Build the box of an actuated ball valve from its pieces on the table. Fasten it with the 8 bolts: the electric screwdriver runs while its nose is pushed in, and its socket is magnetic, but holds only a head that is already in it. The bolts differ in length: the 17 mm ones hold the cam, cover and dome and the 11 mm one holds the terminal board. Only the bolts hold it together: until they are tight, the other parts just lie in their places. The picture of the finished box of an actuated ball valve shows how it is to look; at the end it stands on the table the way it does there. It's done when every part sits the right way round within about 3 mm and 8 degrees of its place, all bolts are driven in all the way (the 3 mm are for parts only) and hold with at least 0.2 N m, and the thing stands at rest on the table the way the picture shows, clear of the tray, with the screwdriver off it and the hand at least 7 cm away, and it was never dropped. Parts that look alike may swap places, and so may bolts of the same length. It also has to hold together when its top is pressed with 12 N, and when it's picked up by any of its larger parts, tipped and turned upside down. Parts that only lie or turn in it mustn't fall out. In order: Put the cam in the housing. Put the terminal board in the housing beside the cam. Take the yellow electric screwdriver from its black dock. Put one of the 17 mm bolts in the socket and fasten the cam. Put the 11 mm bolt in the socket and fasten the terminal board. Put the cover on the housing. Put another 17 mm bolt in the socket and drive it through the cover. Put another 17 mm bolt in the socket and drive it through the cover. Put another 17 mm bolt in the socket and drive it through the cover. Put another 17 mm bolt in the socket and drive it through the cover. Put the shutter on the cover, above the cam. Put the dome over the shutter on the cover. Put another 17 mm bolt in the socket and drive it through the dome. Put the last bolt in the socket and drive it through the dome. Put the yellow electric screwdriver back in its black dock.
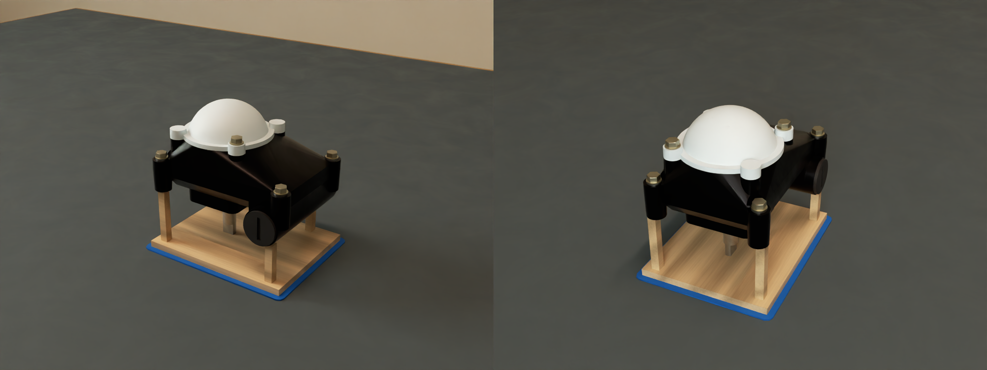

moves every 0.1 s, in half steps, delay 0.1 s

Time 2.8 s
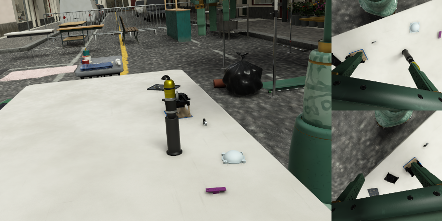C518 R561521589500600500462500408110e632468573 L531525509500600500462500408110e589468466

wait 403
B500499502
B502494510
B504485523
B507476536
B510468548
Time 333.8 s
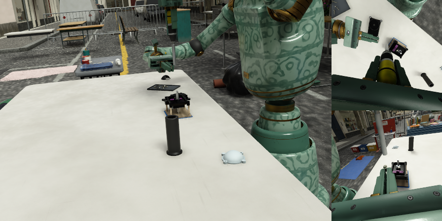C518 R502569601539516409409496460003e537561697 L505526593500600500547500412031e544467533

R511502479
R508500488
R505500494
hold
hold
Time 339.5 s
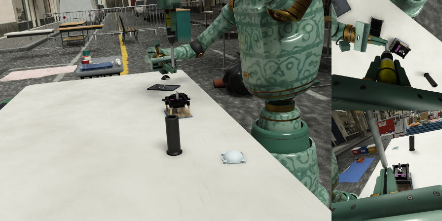C518 R504569596539518410408500461003e537561695 L504528597499600499544500410031e543469535

L504502497500556500500
R502498501 L502500501500566500500
R502498501500500500500 L502500501501570498500
L502498501501570498500
L502498501501572498500
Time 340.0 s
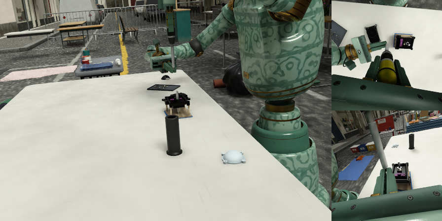C518 R504569596538521410408499461002e536560695 L504529596499600500492500400031e539475533

L502498501500572500500
L502498501500570500500
L502498501501570498500
L502498501501552498500
L502498501
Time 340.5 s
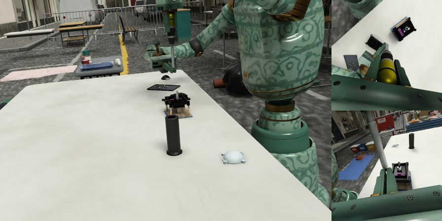C518 R504569596539521410408500461003e536560695 L504529596500600500431500428031e536483532

L502498501500488500500
L504498500500460500500e504490500
Re503504495 L504498500500444500500
L500498500501440498500
L503496499500442500500
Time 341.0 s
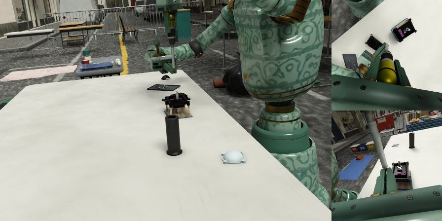C518 R504570596539521410408500460003e536562695 L504530596500600500443500418031e537482532

L504502500500446500500
L500498500500462500500
L500498500
hold
L503498499500500500500
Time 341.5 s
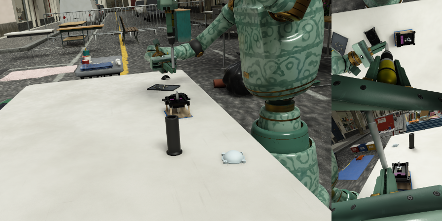C518 R504569596539521410408500460003e536561694 L504529596500600500479500402031e539476532

hold
hold
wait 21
R502500501500500500515
R502500501500500500510
hold
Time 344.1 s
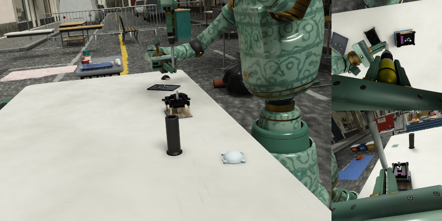C518 R504569596539521410408500460015e536561694 L504529596500600500479500402031e539476532

hold
R500498500
R499498502 Le497508496
R498498504 L504496497
R497498510 L505496494
R495496513 L506496492
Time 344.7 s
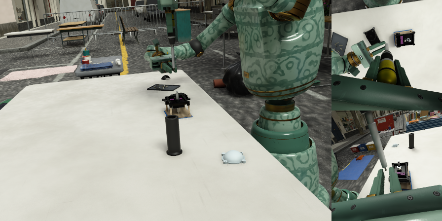C518 R503569597539521410408500460013e536560695 L505529596500600500479500402031e538478532

R494494517 L507496486500498500500
R494492521502500501508 L507496477
R492494529505498512500 L503500463500494500500
R490500537509494527521 L497504449500490500500
R492508543514488543500 L486516435500488500500
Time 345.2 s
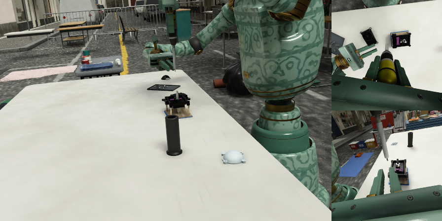C518 R501568603538526411409495459013e536558698 L506530589500600500483500401031e540477526

R495514545519482555535 L476530425500484500500
R498518544521476560500 L474546437500484500500
R500522545524472559535 L477560457500486500500
R500522545524468557500 L487560478
R500520545525466556514 L497554492
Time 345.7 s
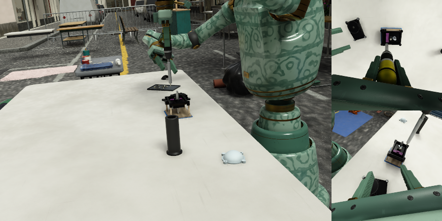C518 R500573616532560427432461438062e534551705 L499542573500600501496501400031e542485515

R502520544527462552500e493486510 L503540499
R503522542529458549505 L502526501
R505524543531456545500 L502516501500498500500
R507522544532454543500 L502508501
R509522548532452539500 L504504502
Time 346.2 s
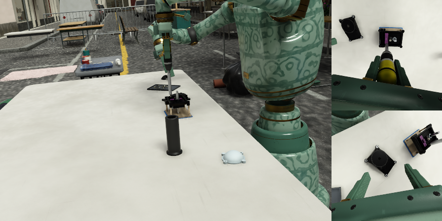C518 R500579628518588457483460410081e532546708 L499551573500600500497500400031e541491513

R511526548533452533500 L504502502
R509526548534454526500
R508520545531458523500 L502498501
R507514539526464515500
R507512535521474511500e504500502
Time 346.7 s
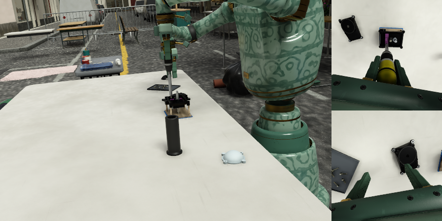C518 R502585640504599490532489406081e532543710 L499552573500600500497500400031e541492513

R504510527514482507500
R502508519509490505500
R500504509504496500500
R501500503
R502498501500500500500
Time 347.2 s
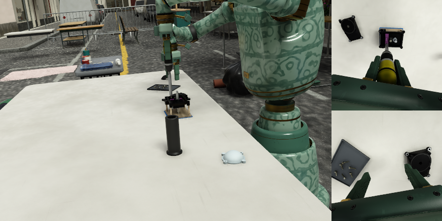C518 R502588646500600500543500410081e533543711 L499552573500600500497500400031e541492513

hold
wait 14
L502498501
L502502501
L504504502
L502502501
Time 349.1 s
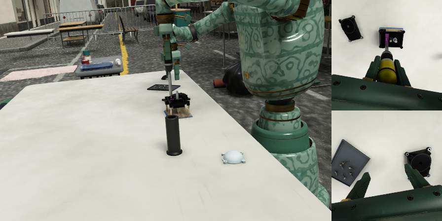C518 R503588646500600500543500410081e533543711 L499552573500600500497500400031e541492513

L502500501
L502500501
L503500499
L503500499
L502500501
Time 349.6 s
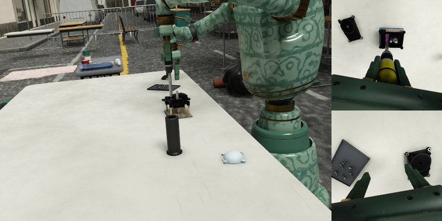C518 R503588646500600500543500410081e533543711 L500553573500600500497500400031e540493513

hold
L500498500
L502498501
L503500499
L501500498
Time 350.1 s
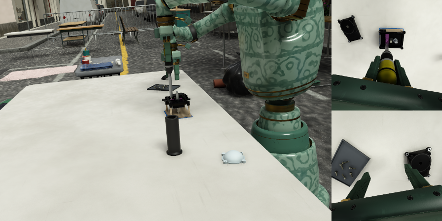C518 R503588646500600500543500410081e533543711 L500554573500600500497500400031e540493513

L500502500
L500502500
L500500500
L498498499
L500498500
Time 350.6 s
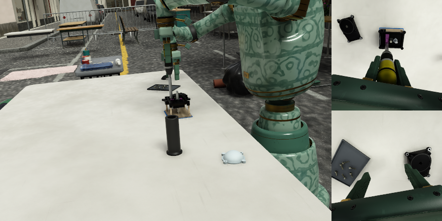C518 R503588646500600500543500410081e533543711 L499555573500600500497500400031e540494513

L504498500
hold
L501498503
hold
R500500500 L498500504
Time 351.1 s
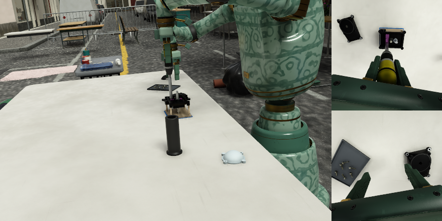C518 R503588646500600500543500410081e533543711 L499555573500600500497500400031e540494513

L497500501
L498500499
L499500497
L501500498
L503500499
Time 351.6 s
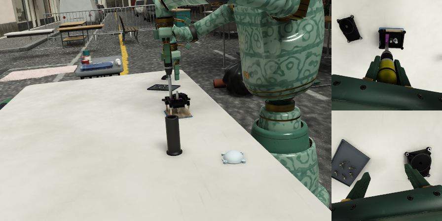C518 R503588646500600500543500410081e533543711 L499555573500600500497500400031e540494514

hold
L502502501
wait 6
L500504500
L500506500
L500508500
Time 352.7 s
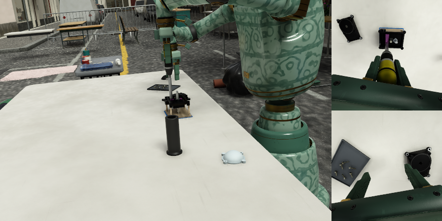C518 R503588646500600500543500410081e533543711 L499555573500600500497500400031e540494513

hold
L502506501
L502508501
hold
hold
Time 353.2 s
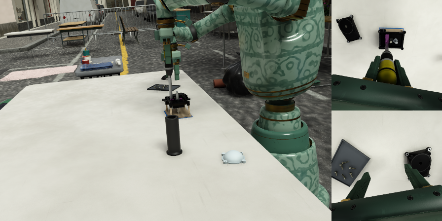C518 R503588646500600500543500410081e533543711 L499556573499600500497500400031e540494513

L500508500
hold
hold
L500508500
hold
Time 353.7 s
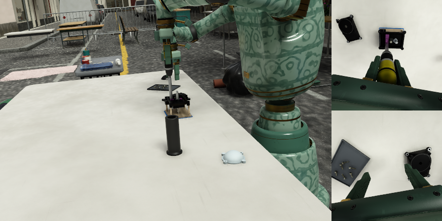C518 R503588646500600500543500410081e533543711 L499556573500600500497500400031e540494513

L500508500
hold
L500508500
hold
L502508501
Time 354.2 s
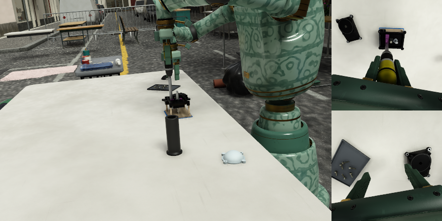C518 R503588646500600500543500410081e533543711 L499557573500600500497500400031e540495513

hold
L500508500
hold
L500508500
hold
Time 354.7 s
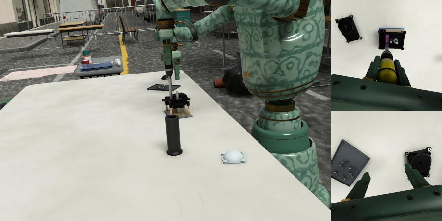C518 R503588646500600500543500410081e533543711 L499557573500600500497500400031e540495513

L500508500
hold
L500508500
hold
L500508500
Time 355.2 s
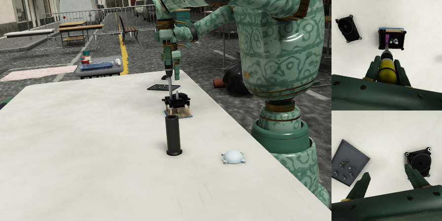C518 R503588646500600500543500410081e533543711 L499557573500600500497500400031e540495513

hold
L500508500
hold
hold
hold
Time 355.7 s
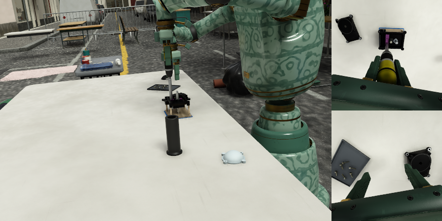C518 R503588646500600500543500410081e533543711 L499557573500600500497500400031e540495513

hold
Le503482504
hold
hold
hold
hold
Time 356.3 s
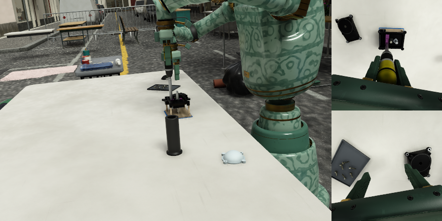C518 R503588646500600500543500410081e533543711 L499557573500600500497500400031e540492514

hold
hold
hold
hold
hold
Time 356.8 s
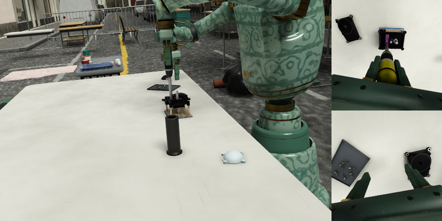C518 R503588646500600500543500410081e533543711 L499557573500600500497500400031e540492514

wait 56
R501500498
R502500492 L501502498
R503500481 L501498498
R506500467 L502496501
R508502454 L502494501
R510504437 L502492501
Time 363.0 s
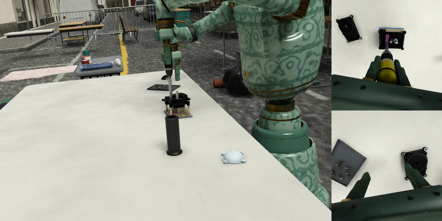C518 R503588642500600500543500410081e531543708 L499556573500600500497500400031e540491514

R511506427e473514439 L500486500
R511508427 L501476498
R509514435 L501468498
R507518452 L502452501
R508522471 L505440496
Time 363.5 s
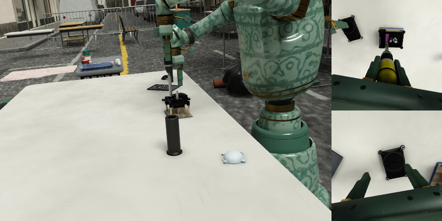C518 R505590623500600500543500410081e525546692 L499552573500600500497500400031e541489514

R505522489 L509442469
R503518499 L514454438
L520476413
L522492404
L525496403
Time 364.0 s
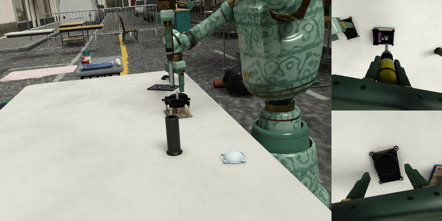C518 R506595620500600500543500410081e526549689 L502540561499600501497501400031e549483505

L523494406
L524494405
L524494400
L521492398498500499500
L519492397
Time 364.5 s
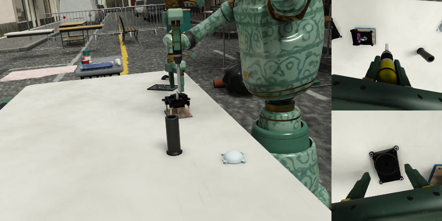C518 R506595620500600500543500410081e526550689 L508539534499600501497501400031e565487488

L518490399
L519490402498500499500
L518492408
L513496417
R500500500 L512500432
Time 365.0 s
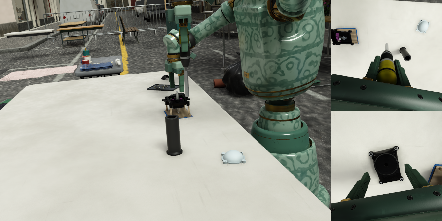C518 R506595620500600500543500410081e526550689 L513537507500600500496500400031e579492479

L513502448
L511500465
L506498479
hold
hold
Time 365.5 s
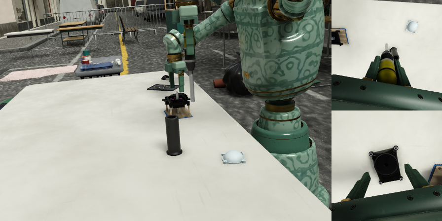C518 R506595619500600500543500410081e526550689 L516537495500600500496500400031e585495476

L502496501
hold
hold
hold
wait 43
R502506501
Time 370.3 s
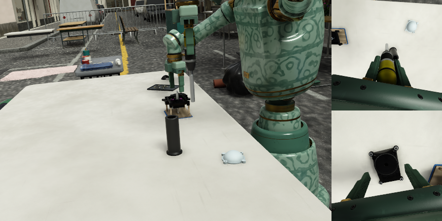C518 R506595619500600500543500410081e526550689 L516537494500600500496500400031e585495476

R504514500e508516497
R504528502
R502540505
R503538504
R502526501 L502498501
